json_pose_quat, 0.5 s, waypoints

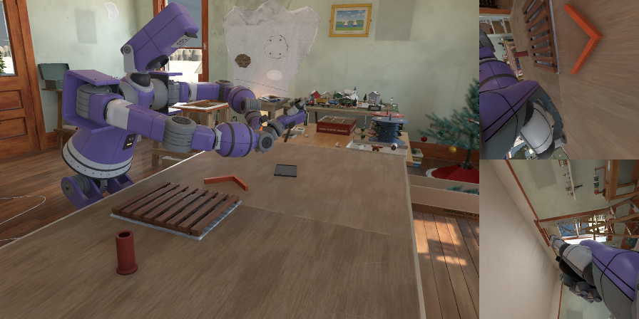R 639 220 1112, -15 67 73, 95 29 -7, 0, tips 67 95 80, 21 35 77, 5 29 63, -11 27 58. L 550 203 899, 84 -6 -54, 25 93 28, 0, tips 18 -40 106, 19 -52 108, 7 -45 63, -10 -43 56. Base. Camera 970 -969 1237, -40 87 -29, 90 43 2
{"right": {"position": [0.639, 0.220, 1.112], "rotation": [0.754, -0.246, -0.276, -0.543], "gripper": 0.000, "thumb": [0.067, 0.095, 0.080], "index": [0.021, 0.035, 0.077], "middle": [0.005, 0.029, 0.063], "ring": [-0.011, 0.027, 0.058]}, "left": {"position": [0.550, 0.203, 0.899], "rotation": [0.475, 0.180, 0.859, 0.066], "gripper": 0.000, "thumb": [0.018, -0.040, 0.106], "index": [0.019, -0.052, 0.108], "middle": [0.007, -0.045, 0.063], "ring": [-0.010, -0.043, 0.056]}, "base": [0.000, 0.000, 0.000]}

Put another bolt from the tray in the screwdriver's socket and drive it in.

{"right": {"rotation": [0.753, -0.247, -0.277, -0.543], "thumb": [0.064, 0.096, 0.079], "index": [0.021, 0.034, 0.073], "middle": [0.005, 0.030, 0.060], "ring": [-0.011, 0.028, 0.056]}, "left": {"position": [0.582, 0.237, 0.900], "thumb": [0.021, -0.056, 0.096], "index": [0.022, -0.037, 0.098], "ring": [-0.010, -0.042, 0.056]}}
